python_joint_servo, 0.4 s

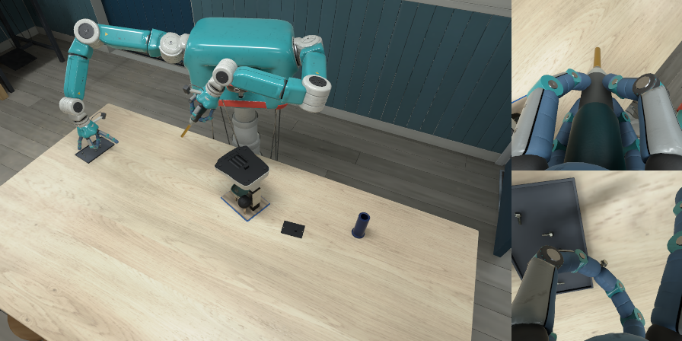R joints 55 105 -101 92 -58 45 151, 274 -619 58, 0 15 -99, 98 17 3, 0, tips 0 -5 111, 85 0 117, 0 6 111, -85 0 117. L joints 93 24 -62 104 -90 67 -11, 346 -123 318, 1 -56 -83, -34 -78 52, 22, tips 0 17 123, 17 0 123, 0 -19 122, -19 0 122. Torso joints 442. Base. Camera 1287 197 1079, -67 -8 -74, -10 99 -1
right.servo_j([0.961, 1.826, -1.759, 1.612, -1.008, 0.794, 2.629])
right.gripper.move(0.000)
right.move_thumb(0.000, -0.005, 0.111)
right.move_index(0.085, 0.000, 0.117)
right.move_middle(0.000, 0.006, 0.111)
right.move_ring(-0.085, 0.000, 0.117)
left.servo_j([1.616, 0.422, -1.076, 1.811, -1.567, 1.166, -0.183])
left.gripper.move(0.022)
left.move_thumb(0.000, 0.017, 0.123)
left.move_index(0.017, 0.000, 0.123)
left.move_middle(0.000, -0.019, 0.122)
left.move_ring(-0.019, 0.000, 0.122)
torso.move(0.442)
base.move(0.000, 0.000, 0.000)

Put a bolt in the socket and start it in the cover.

right.servo_j([0.982, 1.812, -1.690, 1.769, -0.876, 0.836, 2.679])
right.move_thumb(0.000, 0.003, 0.104)
right.move_index(0.080, 0.000, 0.120)
right.move_middle(0.000, -0.008, 0.100)
right.move_ring(-0.080, 0.000, 0.120)
left.servo_j([1.616, 0.422, -1.075, 1.811, -1.566, 1.167, -0.184])
left.gripper.move(0.008)
left.move_thumb(0.002, -0.007, 0.109)
left.move_index(-0.017, 0.002, 0.098)
left.move_middle(0.007, 0.012, 0.101)
left.move_ring(0.009, 0.002, 0.104)
